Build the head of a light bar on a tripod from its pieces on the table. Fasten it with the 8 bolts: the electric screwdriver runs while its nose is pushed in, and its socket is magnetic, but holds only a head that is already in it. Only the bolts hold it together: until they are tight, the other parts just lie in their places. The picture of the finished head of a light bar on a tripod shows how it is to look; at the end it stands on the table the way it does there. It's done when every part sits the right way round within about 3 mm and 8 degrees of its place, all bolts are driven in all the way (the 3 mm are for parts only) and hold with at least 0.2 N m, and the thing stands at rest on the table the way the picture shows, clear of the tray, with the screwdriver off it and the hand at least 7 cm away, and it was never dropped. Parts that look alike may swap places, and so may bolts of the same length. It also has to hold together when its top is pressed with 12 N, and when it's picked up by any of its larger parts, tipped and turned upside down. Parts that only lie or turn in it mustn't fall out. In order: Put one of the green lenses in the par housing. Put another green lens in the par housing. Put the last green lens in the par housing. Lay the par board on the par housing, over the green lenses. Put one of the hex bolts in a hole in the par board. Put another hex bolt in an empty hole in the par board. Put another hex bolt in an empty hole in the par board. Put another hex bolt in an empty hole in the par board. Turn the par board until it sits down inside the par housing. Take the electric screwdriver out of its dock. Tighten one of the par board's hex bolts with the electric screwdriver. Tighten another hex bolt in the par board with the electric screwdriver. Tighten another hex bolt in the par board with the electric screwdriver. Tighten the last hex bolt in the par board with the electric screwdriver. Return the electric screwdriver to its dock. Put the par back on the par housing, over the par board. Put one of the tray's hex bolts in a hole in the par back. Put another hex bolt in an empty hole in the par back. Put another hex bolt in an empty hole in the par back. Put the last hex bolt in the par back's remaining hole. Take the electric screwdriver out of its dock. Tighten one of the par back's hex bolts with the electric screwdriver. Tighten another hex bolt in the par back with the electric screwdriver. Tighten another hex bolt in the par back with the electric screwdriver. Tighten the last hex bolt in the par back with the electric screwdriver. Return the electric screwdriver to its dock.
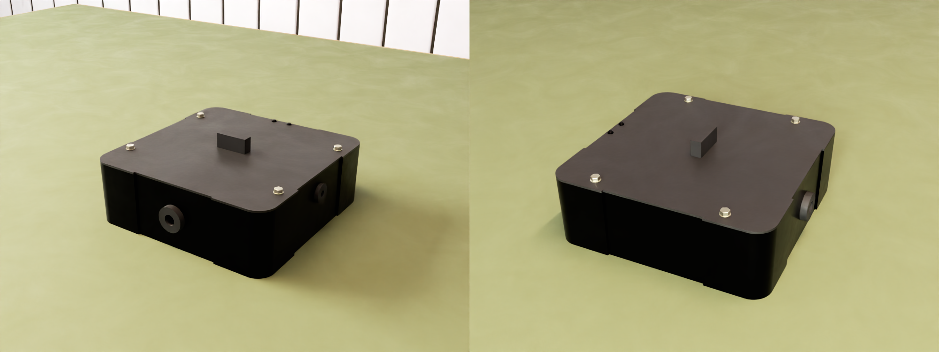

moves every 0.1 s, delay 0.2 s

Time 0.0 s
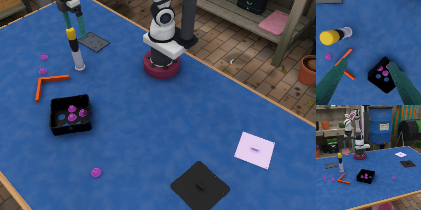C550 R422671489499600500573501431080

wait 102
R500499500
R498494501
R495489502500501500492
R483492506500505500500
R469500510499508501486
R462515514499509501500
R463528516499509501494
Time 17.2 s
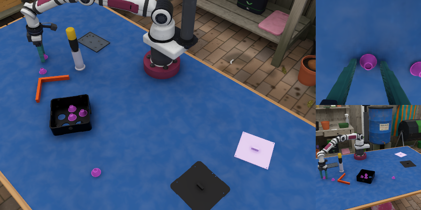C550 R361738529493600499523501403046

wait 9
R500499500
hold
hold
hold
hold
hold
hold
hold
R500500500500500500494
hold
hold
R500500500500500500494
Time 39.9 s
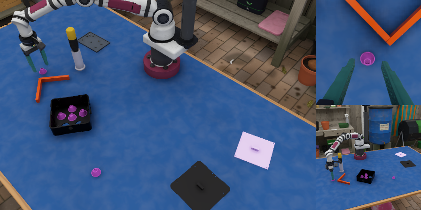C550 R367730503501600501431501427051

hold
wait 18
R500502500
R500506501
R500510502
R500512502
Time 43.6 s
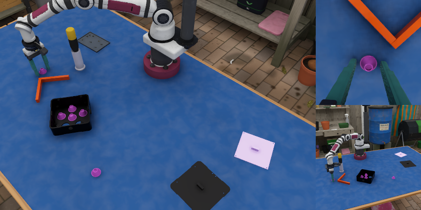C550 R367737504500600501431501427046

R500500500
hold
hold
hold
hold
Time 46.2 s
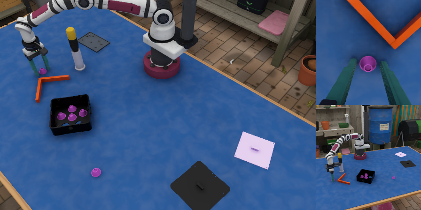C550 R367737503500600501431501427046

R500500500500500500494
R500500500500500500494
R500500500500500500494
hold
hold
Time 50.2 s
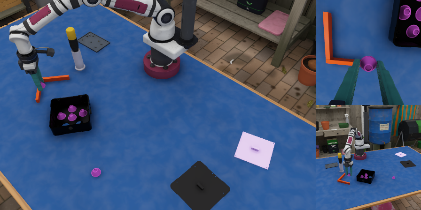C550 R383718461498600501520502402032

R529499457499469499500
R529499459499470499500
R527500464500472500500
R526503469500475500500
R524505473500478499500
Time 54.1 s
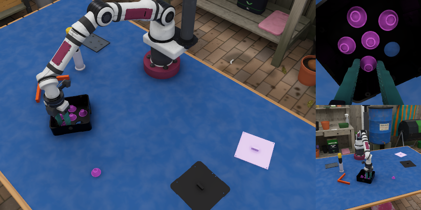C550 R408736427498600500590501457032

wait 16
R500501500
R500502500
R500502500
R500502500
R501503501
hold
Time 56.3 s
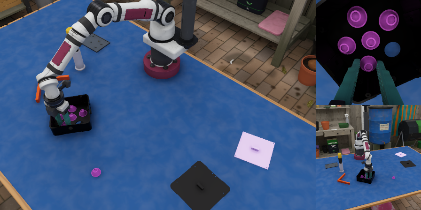C550 R408737427498600500590501456032

hold
R501503502500500499500
R500502501
hold
R500502500
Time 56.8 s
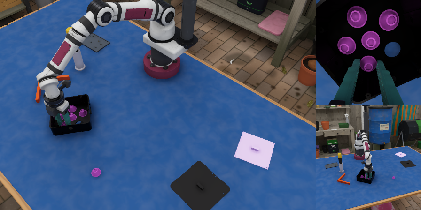C550 R408737427499600499590501456033

R501503500
R501502500
hold
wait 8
R501502501500500500514
R501502501500500500508
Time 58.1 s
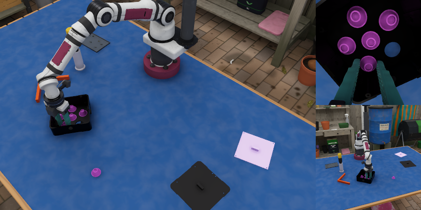C550 R408737427499600499590501456032

hold
hold
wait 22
R500499500
R500493499
R500487499500500500493
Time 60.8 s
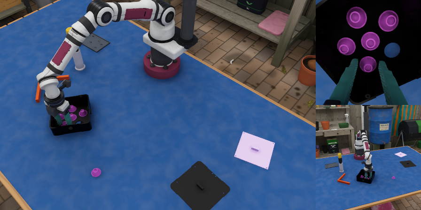C550 R408737427499600499590501456040

R500485499
R500487499500500500474
hold
R499498499501500500475
R499502499
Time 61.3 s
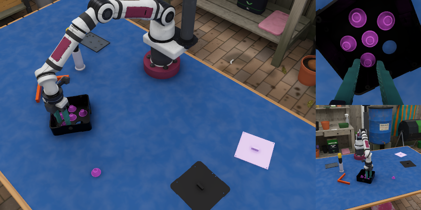C550 R408732427499600499590501456032

R499503500
R500502500
hold
hold
hold
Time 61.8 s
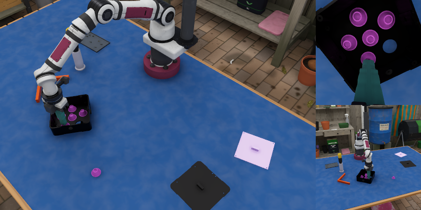C550 R408732426499600500590501456000

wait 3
R500501500
R500503500
R500504500
R500500500
hold
hold
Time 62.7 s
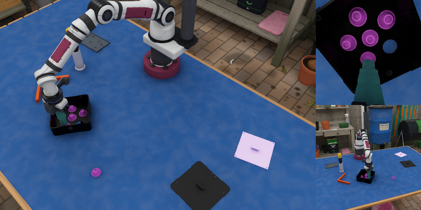C550 R408733426498600500590501456000

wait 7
R500501500
R500501501
hold
R500500501
R501501501
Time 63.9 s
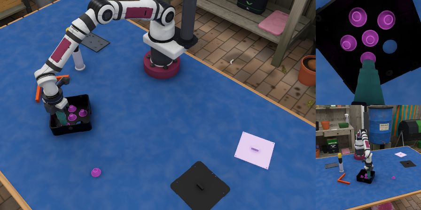C550 R408732427498600500590502456000

hold
R501501501
hold
R500501501
R500501501
hold
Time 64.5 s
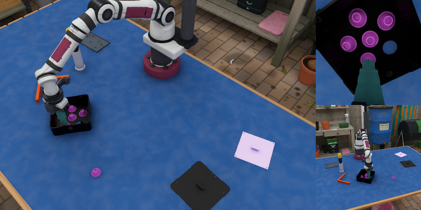C550 R408733427498600500590502456000

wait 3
R500500501500500500514
R500498501500500500509
R500496500500500500524
R500496500
R500497500500500500532
R499498500
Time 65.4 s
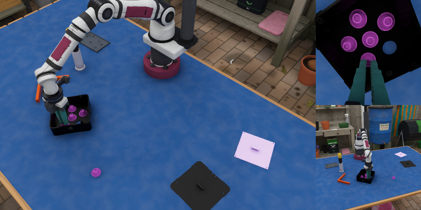C550 R408732427499600500590501456014

hold
R500499500
hold
hold
hold
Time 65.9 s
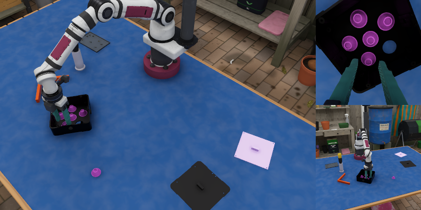C550 R408731427499600500590501456040

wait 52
R500497500
R500490500
R500480500
R500470500
R502466495500499500504
R507470483499496500500
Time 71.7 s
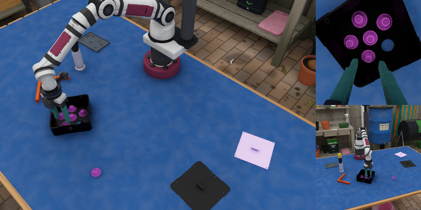C550 R408725427498600500590501456040

R515481470498493501500
R523495459496491501500
R528506454496491501500
R531512452496491501500
R533513452495491501500
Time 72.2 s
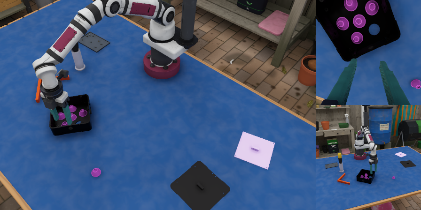C550 R413715416497600497593502464044

R532513454495490501500
R531513455495490501505
R532514455494490500500
R533513456494491500500
R533511459495492500500
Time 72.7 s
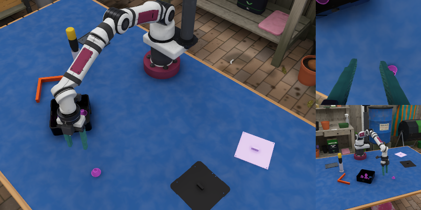C550 R429721393496599490598502480044

R530511466496493500497
R520513479497495500500
R509513490498498500507
R503508496
R500503499499500500500
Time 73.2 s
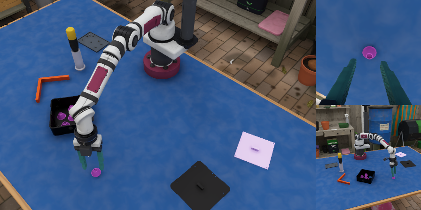C550 R445728375498599483600501493046

hold
hold
hold
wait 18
R500503500
R499508501
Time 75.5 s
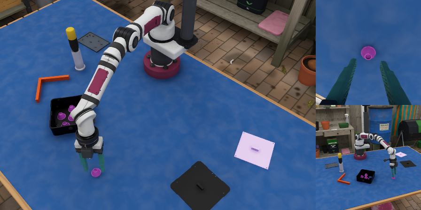C550 R445729374498598482600501493046

R499512502
R499514501
R500513500
R500510500
R500507500
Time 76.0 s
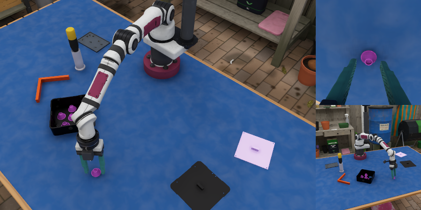C550 R444734375498598482600501493046

R500503500
hold
hold
hold
hold
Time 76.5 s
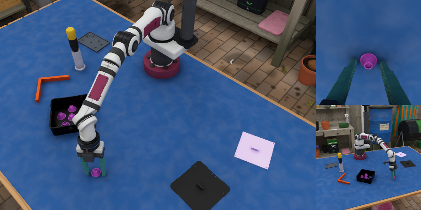C550 R445736375498598482600501493046

hold
R500501500
R500502500
R500503500
R500503500
R500504500
R500504500
R500500500
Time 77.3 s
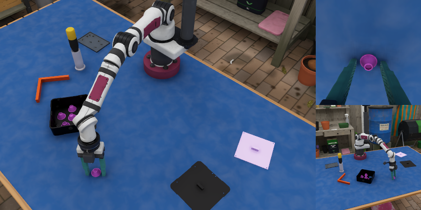C550 R445737375498598482600501493046

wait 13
R500499500
hold
hold
hold
hold
hold
hold
R500500500500500500494
hold
hold
hold
R500500500500500500494
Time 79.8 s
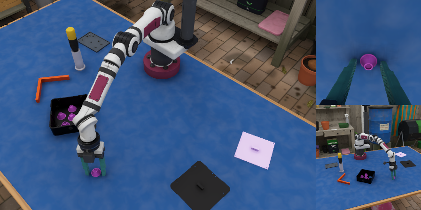C550 R445737375498598482600501493045

hold
R500500500500500500494
hold
hold
hold
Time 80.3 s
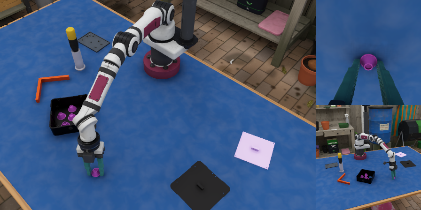C550 R445737375498598482600501493033

R500500500500500500494
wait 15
R500499500
R500493500
R500486501
R497476507500497500500
R492469514500493500500
R485466523501489500500
R480468531501485500500
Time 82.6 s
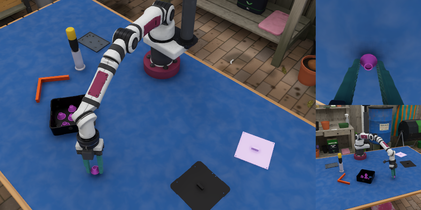C550 R444732376498598482600501495032

R479475538501483500500
R480485541501481500500
R482494542501481500500
R483499542501480499500
R484501542501481499500
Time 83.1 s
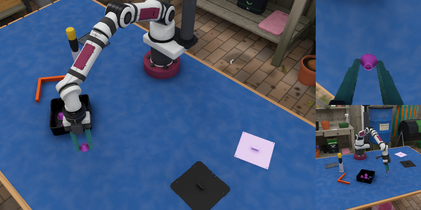C550 R435718391502598481598502520032

R484500541501481500500
R484500541501481500500
R484500542501480500500
R486503541501481500500
R490505537501483500500
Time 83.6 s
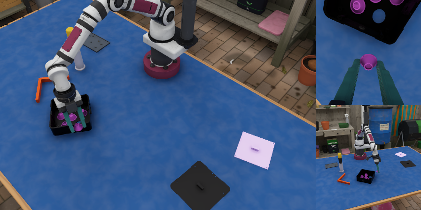C550 R426718411508598483586502551032

R494509527501487500500
R497510517501492500500
R499508508
hold
hold
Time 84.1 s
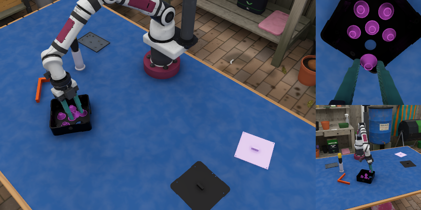C550 R422721427512598486570501571032

hold
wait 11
R500503500
R500510500
R500517500
R500521501
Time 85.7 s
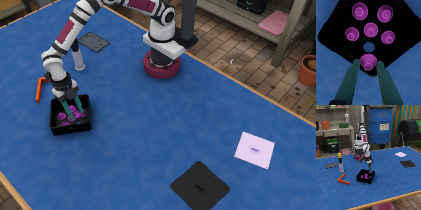C550 R421722427512598487570501572032

R499523501
R499523501
R500519501
R500513501500500501500
R500507500
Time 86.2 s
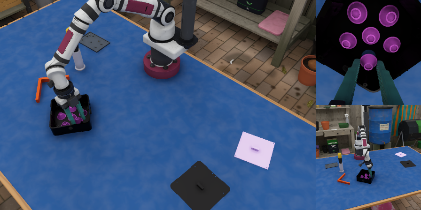C550 R421733428513598487570501572032

hold
hold
R500500500
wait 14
R500501500
R500502500
R500502500
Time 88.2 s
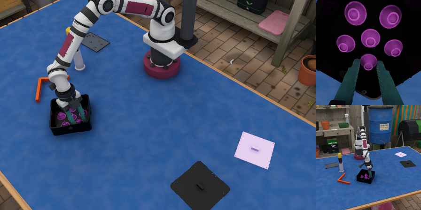C550 R421736428512598487570501572032

R500502500
R499502500
hold
R498501499
R499501499
R500502499
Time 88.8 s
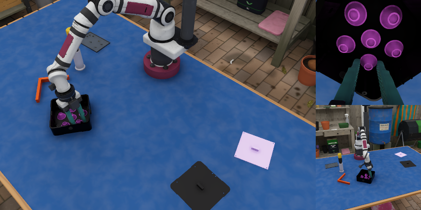C550 R421737428512598487570501572032

R501502500
R501501501
hold
R499502501
hold
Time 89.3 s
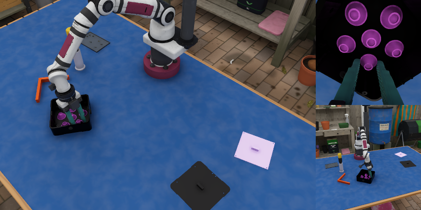C550 R421737428512598487570501572032

R499502500
R500502500
hold
hold
hold
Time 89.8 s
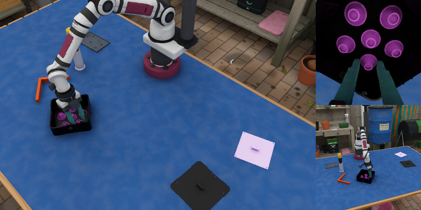C550 R421737428512598487570501572032

hold
hold
hold
R500502500500500500515
R500502500500500500508
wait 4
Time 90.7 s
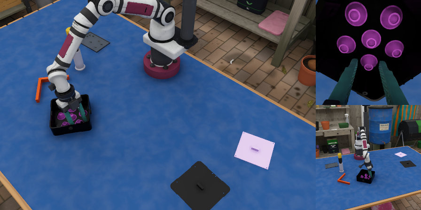C550 R421737428512598487570501572041

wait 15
R500501500
R500496500
R501489500500500500491
R500485500501500501500
R500486500503500503473
R499492501505500506500
R498497502507500507478
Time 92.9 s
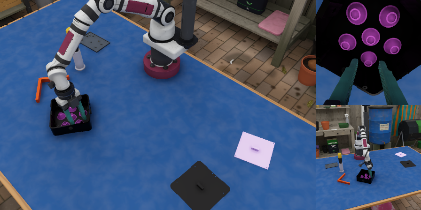C550 R421733428511599487570501572036

R498502503507500507500
R499503502506500506500
R500502501504500504500
R500501500
hold
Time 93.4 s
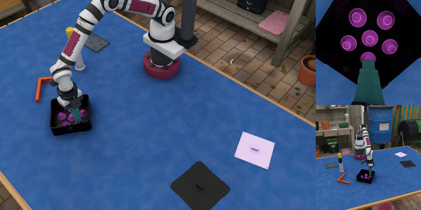C550 R421732429501600497570501572000

hold
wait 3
R500501500
R500502500
R500504500
R500505500
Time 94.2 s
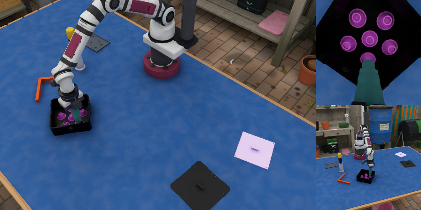C550 R421732429499600499570501572000

R500500500
hold
hold
hold
hold
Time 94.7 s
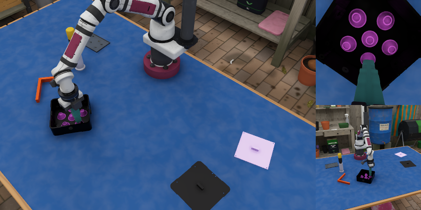C550 R421732429499600499570501572000

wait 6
R500501500
hold
R500501499
hold
hold
hold
hold
hold
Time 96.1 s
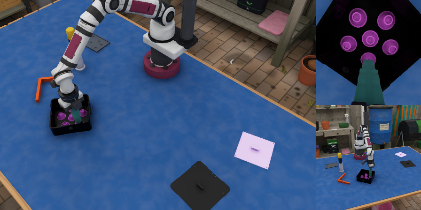C550 R421732428499600499570501572000

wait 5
R500499500500500500514
R500497500500500500509
R500495500500500500524
R500496500
R500497500500500500532
hold
hold
